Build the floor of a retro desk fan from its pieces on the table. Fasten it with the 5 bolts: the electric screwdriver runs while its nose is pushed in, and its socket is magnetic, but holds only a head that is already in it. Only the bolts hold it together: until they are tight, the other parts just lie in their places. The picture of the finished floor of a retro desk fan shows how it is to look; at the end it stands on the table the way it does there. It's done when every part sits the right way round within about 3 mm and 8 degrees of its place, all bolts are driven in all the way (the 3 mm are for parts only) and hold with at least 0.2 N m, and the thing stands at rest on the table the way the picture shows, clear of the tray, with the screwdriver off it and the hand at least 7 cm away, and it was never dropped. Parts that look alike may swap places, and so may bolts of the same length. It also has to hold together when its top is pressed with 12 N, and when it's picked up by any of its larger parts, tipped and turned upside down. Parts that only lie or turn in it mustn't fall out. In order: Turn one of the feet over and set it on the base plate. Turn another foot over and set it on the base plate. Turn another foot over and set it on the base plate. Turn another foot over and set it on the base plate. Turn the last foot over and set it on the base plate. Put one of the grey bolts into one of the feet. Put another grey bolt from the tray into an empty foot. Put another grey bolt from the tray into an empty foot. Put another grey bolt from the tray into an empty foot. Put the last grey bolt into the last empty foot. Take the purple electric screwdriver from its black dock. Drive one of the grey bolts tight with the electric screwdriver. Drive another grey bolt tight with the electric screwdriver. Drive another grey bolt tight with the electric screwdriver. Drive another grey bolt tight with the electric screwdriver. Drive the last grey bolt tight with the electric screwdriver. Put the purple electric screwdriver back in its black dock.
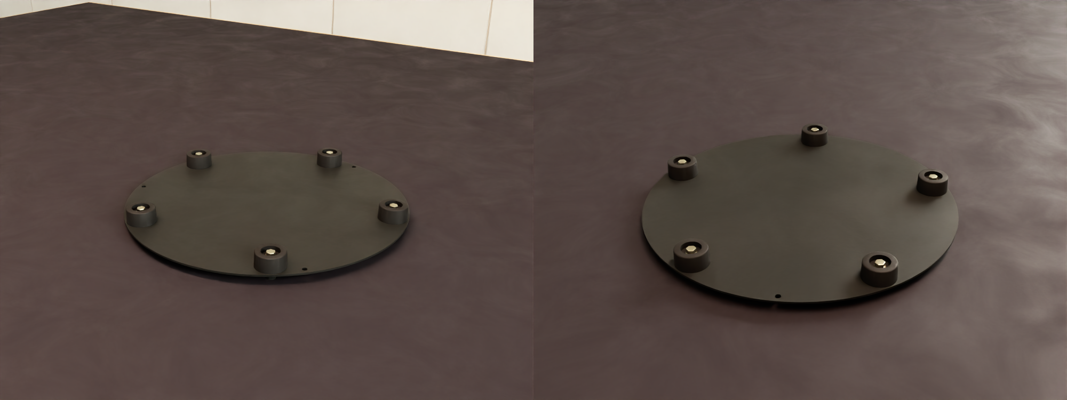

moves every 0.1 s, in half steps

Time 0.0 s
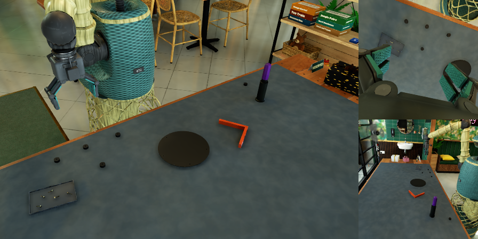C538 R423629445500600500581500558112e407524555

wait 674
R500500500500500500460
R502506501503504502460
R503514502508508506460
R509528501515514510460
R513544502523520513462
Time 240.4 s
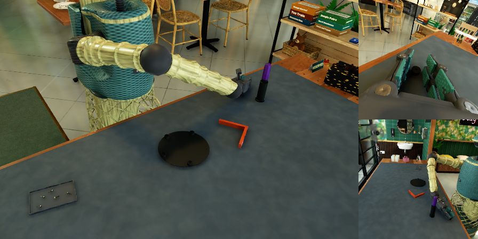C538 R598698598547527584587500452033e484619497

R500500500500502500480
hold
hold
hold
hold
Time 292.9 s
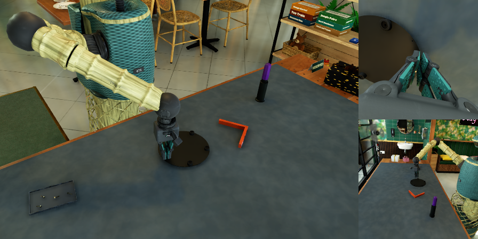C538 R494692453497599510404500470006e389585470

hold
hold
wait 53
R500502500
R501506498
R501508498
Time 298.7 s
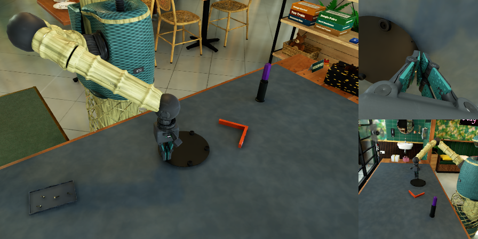C538 R494693453497599510404500471006e389585470

R500506500
R500504500
R502502501
R502502501
R502502501
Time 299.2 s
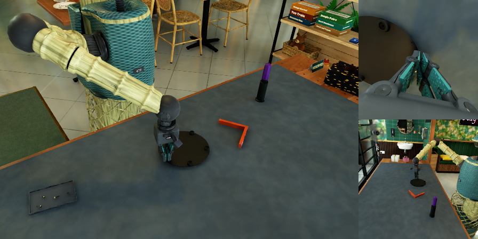C538 R494695453497599510404500471006e389585470

hold
R499500502
hold
hold
R501500498
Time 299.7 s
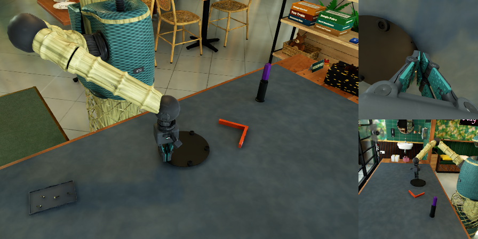C538 R494695453497599510404500471006e389586470

R501502498
hold
R499504502
hold
R500504500e499506497
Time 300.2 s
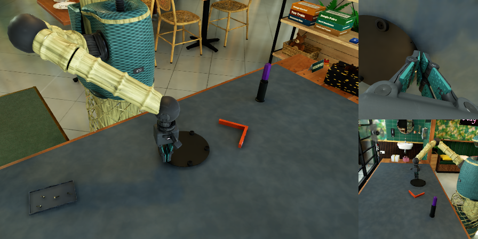C538 R494696453497599510404500471006e389586469

hold
R500502500
hold
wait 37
R501498503
hold
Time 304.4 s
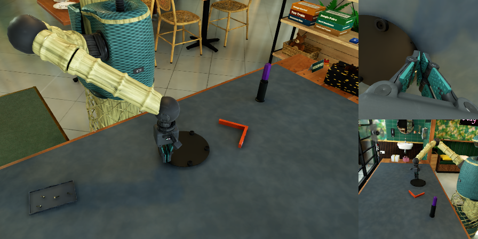C538 R494696453497599510404500471006e389586469

hold
R500500500
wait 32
R502500501499500502506
hold
hold
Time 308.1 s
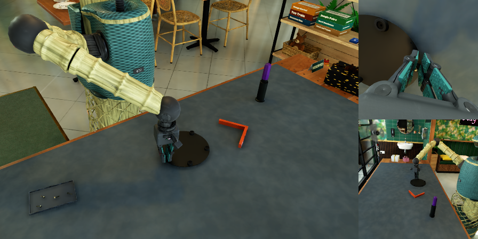C538 R494696453497599510404500471013e390586469

hold
R500498500501500498508
R500494500
R502488501
R503484502
